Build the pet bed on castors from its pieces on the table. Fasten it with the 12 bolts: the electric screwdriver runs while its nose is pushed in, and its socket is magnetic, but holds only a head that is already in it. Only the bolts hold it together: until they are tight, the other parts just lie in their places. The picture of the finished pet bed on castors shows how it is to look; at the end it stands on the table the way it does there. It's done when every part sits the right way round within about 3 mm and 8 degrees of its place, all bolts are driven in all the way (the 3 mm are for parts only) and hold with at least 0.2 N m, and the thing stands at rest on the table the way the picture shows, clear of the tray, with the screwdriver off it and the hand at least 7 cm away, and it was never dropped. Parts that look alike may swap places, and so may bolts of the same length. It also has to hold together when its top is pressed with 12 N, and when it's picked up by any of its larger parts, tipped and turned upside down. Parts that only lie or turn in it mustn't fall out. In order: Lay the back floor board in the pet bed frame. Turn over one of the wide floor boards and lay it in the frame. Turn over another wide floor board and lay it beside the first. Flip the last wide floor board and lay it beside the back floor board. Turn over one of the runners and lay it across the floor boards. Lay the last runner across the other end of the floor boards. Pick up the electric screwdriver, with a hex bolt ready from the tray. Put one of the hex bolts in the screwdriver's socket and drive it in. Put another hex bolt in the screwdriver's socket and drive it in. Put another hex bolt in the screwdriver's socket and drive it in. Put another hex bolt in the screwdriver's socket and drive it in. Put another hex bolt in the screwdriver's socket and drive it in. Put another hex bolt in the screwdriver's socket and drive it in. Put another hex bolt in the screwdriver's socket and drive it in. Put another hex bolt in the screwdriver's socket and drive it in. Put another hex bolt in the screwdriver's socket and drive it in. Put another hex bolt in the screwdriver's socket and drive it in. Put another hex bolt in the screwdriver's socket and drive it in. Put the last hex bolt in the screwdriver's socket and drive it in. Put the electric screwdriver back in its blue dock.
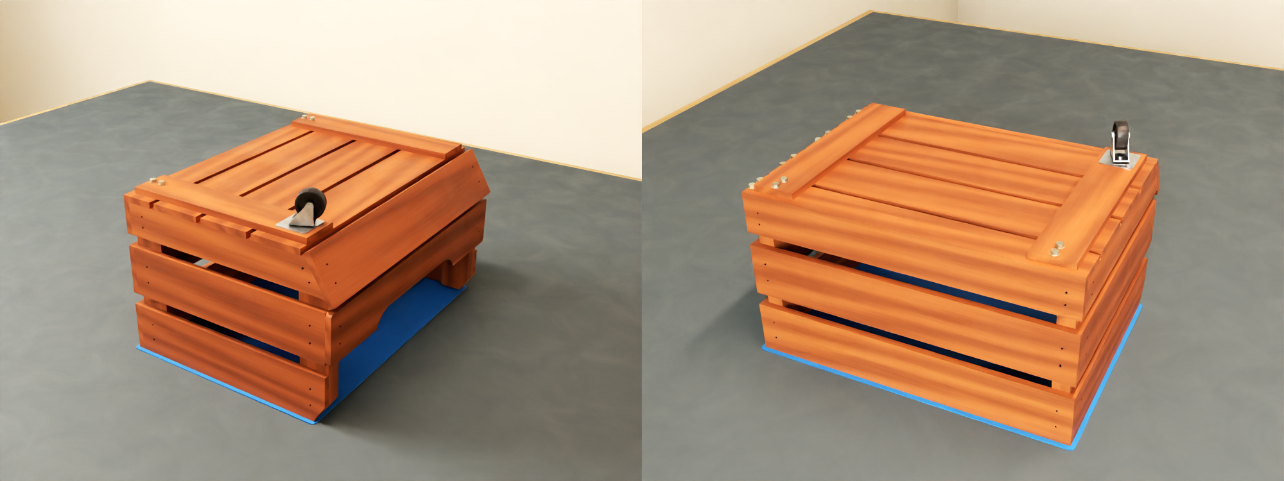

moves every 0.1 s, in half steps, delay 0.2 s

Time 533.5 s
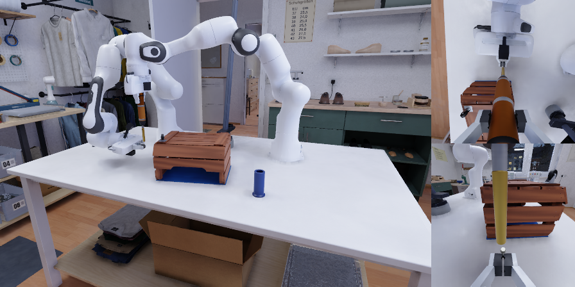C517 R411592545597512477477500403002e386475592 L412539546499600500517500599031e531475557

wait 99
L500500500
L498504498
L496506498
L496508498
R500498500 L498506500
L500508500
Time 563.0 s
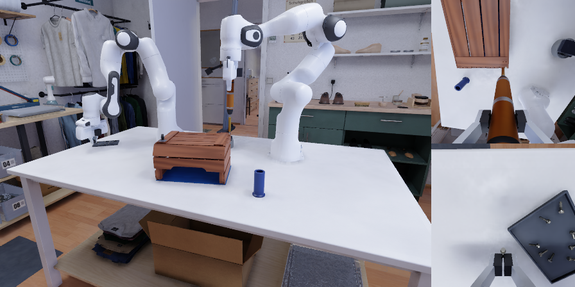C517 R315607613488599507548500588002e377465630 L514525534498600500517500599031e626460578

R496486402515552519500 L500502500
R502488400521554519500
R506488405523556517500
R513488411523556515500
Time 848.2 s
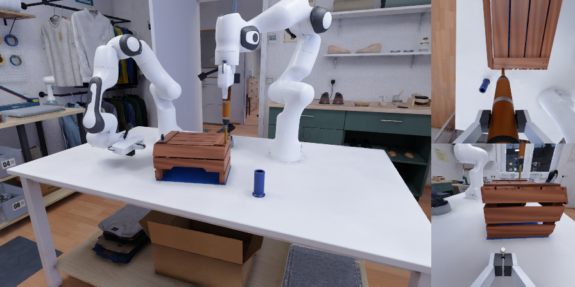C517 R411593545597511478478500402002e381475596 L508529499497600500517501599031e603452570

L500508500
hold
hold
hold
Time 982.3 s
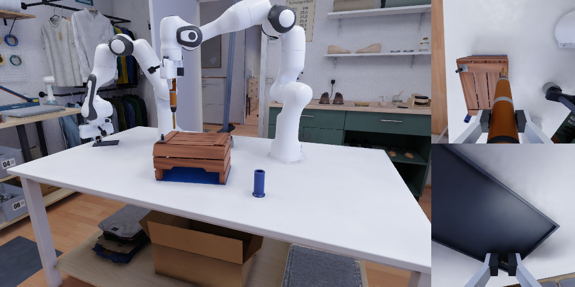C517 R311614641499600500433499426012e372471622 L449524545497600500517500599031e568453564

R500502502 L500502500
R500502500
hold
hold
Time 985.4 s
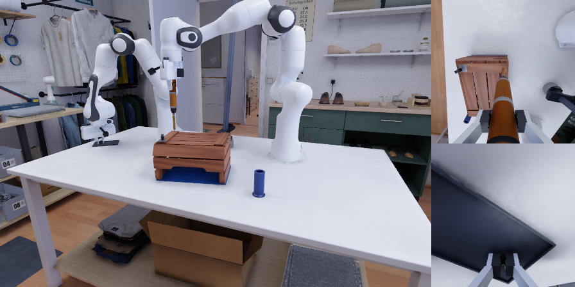C517 R316614637499600500433499426006e373469621 L449525545497600500517500599031e568453564

hold
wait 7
R500492500
R500482500
R496480502500492500500
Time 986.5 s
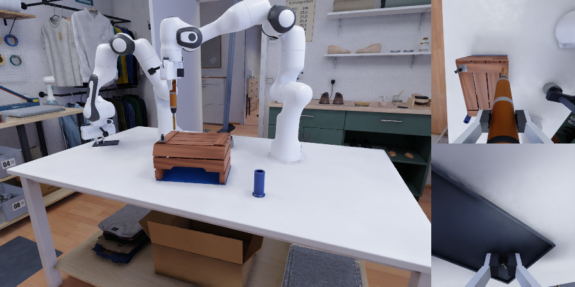C517 R316614637499600500432500426011e374469621 L449525545497600500517500599031e568453564

R490484507500484498500
R485488509500476498500
R483488509500472500503
R487492511500476502500
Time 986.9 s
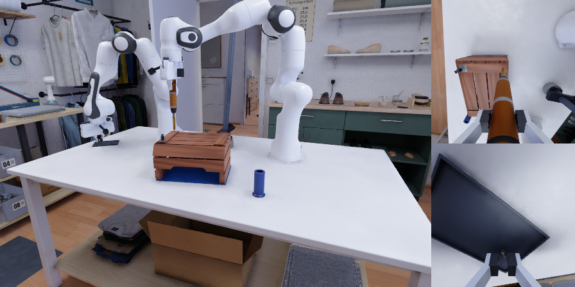C517 R314610638500600500441500419011e376467622 L449525545497600500517500599031e568453564

R488494507500484502500
R494496504500492500496
hold
R500500500500500500496
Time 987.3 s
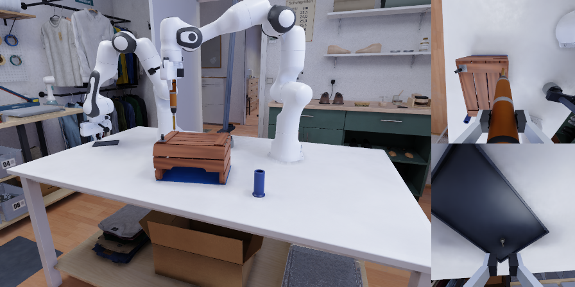C517 R312609639500600500452500412013e376467623 L449525545497600500517500599031e568453564

hold
hold
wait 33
R500508500 L500502500
R500520502500498500500 L500506500
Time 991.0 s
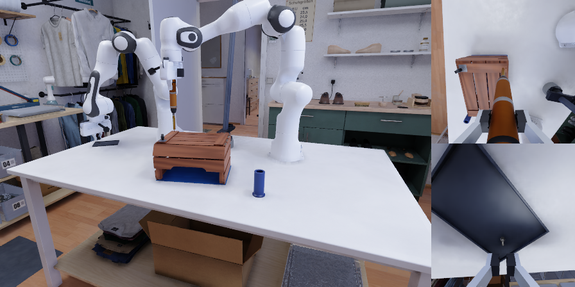C517 R312609639500600500452500412009e376467623 L449525545497600500517500599031e568453564

R500524502 L500510500
R500520500500498500500 L500510500
R500512498 L500510500
R500506500 L500512500
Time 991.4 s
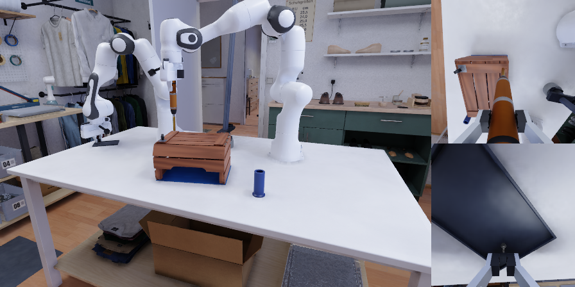C517 R312613639500600500453500412009e373470623 L449526545497600500517500599031e568453563

R498502502 L500510502
hold
R500502500 L500510500
R500502498
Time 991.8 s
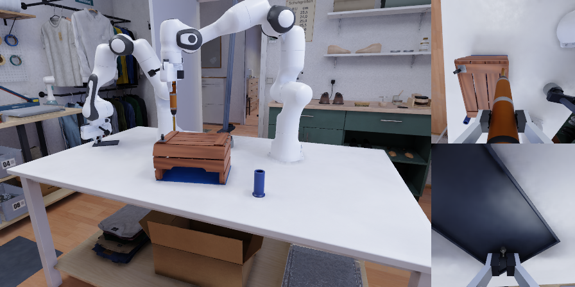C517 R312614639500600500453500412009e372470623 L449526545497600500517501599031e568453563

hold
hold
R500500500
R500500500500500500497
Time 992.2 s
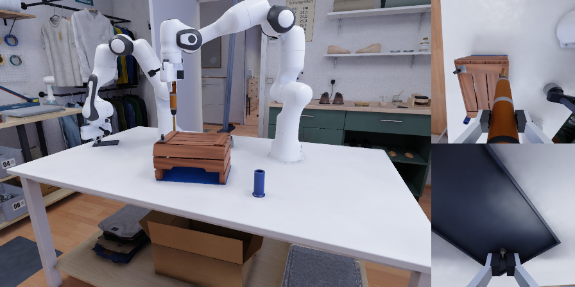C517 R312614639500600500453500412009e371470623 L449527545497600500517500599031e567453563

hold
hold
R500500500500500500497
hold
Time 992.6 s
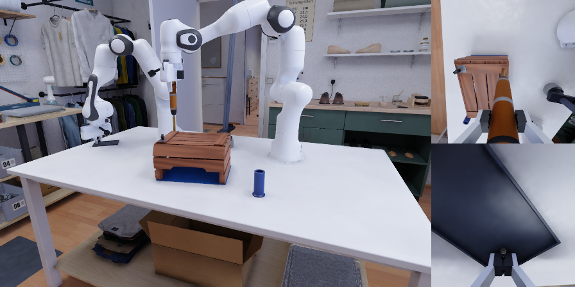C517 R312614639500600500453500412003e371470623 L449527545497600500517500599031e567453563

hold
R500500500500500500505
hold
L500510500
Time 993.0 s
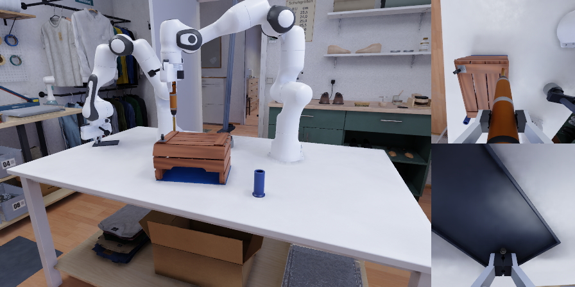C517 R312614639500600500453500412002e371470623 L449527545497600500517500599031e567453563

hold
hold
hold
hold
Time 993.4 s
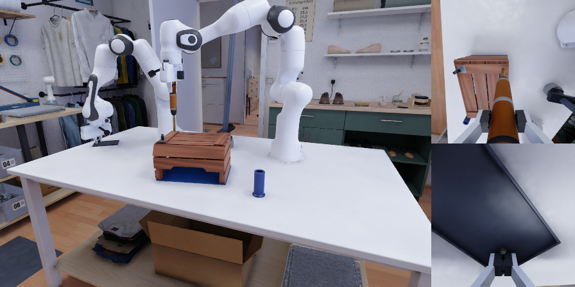C517 R312614639500600500453500412002e371470623 L449527545497600500517500599031e567453563

hold
L502508502
hold
hold
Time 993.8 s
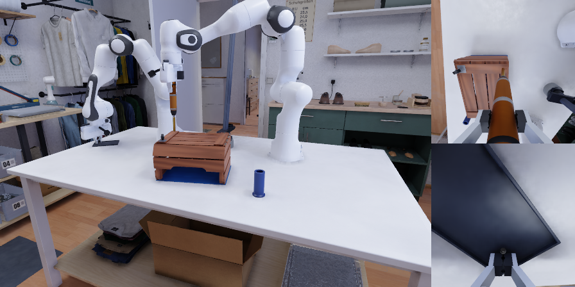C517 R312614639500600500453500412002e371470623 L449527545497600500517501599031e567453563

L500508500
hold
hold
hold
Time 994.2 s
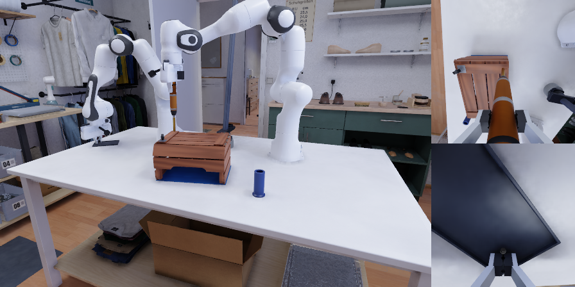C517 R312614639500600500453500412002e371470623 L449527545497600500517501599031e568453563

L500508500
hold
L500508500
hold
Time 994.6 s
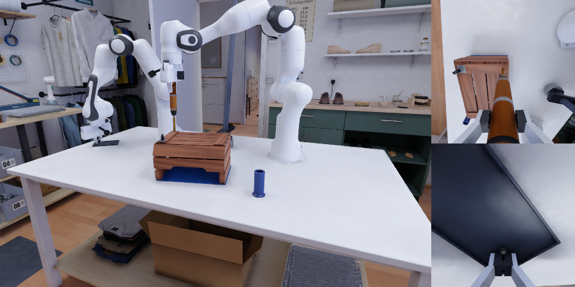C517 R312614639500600500453500412002e371470623 L449527545497600500517501599031e567453563

L500508500
hold
hold
hold
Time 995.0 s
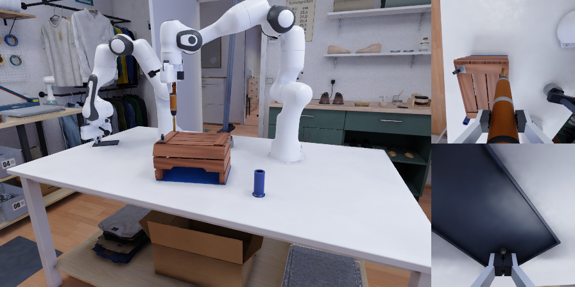C517 R312614639500600500453500412002e371470623 L449527545497600500516500599031e567453563

hold
L500510500
hold
hold
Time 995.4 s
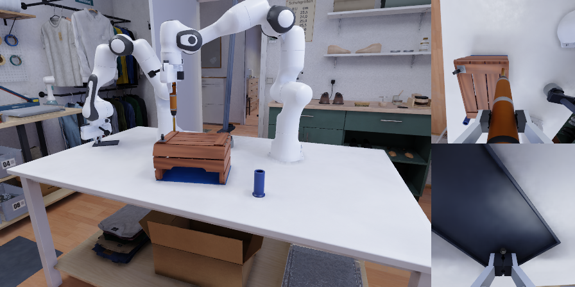C517 R312614639500600500453500412002e371470623 L449528545497600500517500599031e567453563

hold
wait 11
R500496500 L502502500
R500490500 L502494500
R504478496500500498500 L496486502
